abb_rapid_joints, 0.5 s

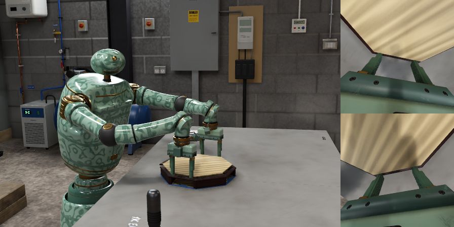R joints 90 24 -63 65 111 -128 -10, 658 -212 819, 0 -3 -100, 100 0 0, 74. L joints 97 8 -75 54 113 -119 -6, 659 88 820, 0 3 -100, -100 0 0, 75. Torso joints 179. Base. Camera 1374 -1616 1373, -47 86 -19, 88 47 -2
T_ROB_R: MoveAbsJ [89.8,24.2,-62.8,64.9,111.2,-127.8,-9.7], vmax, fine, tool0;
T_ROB_R: g_MoveTo 73.5;
T_ROB_L: MoveAbsJ [96.9,8.2,-75.3,53.9,113.3,-119.2,-6.1], vmax, fine, tool0;
T_ROB_L: g_MoveTo 74.7;
Set_torso [179.0];
Set_base [0.0,0.0,0.0];

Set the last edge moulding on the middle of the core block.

T_ROB_R: MoveAbsJ [88.9,23.7,-62.1,65.0,111.1,-126.1,-10.7], vmax, fine, tool0;
T_ROB_R: g_MoveTo 74.0;
T_ROB_L: MoveAbsJ [95.9,8.4,-74.8,55.2,112.6,-116.9,-6.0], vmax, fine, tool0;
T_ROB_L: g_MoveTo 74.5;
Set_base [-0.1,-0.2,0.0];
